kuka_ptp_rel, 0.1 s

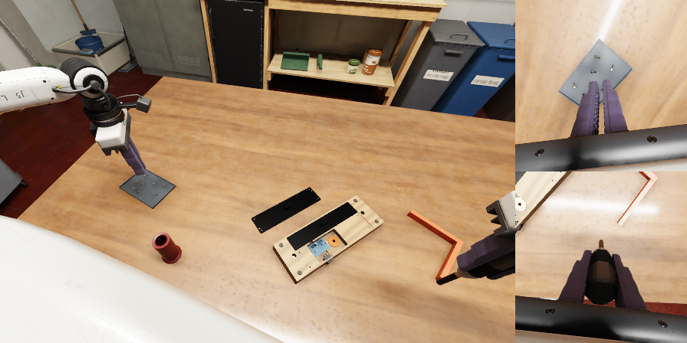R joints 97 61 -99 117 -88 87 52, 400 -268 182, 0 0 -100, 6 -100 0, 30. L joints 81 83 -94 98 -93 78 -34, 393 487 105, 0 0 -100, -76 -64 0, 8. Torso joints 375. Base. Head 23 50. Camera 141 30 580, 59 25 -77, 39 -92 0

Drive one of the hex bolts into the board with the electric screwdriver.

R: PTP_REL {A1 -0.03, A2 -0.02, A3 -0.01, A4 -0.08, A5 0.00, A6 -0.02, A7 -0.06}
R: GRIP(20.0)
L: PTP_REL {A1 -1.13, A2 0.05, A3 -0.21, A4 -3.31, A5 0.68, A6 -1.32, A7 -4.91}
L: GRIP(8.8)
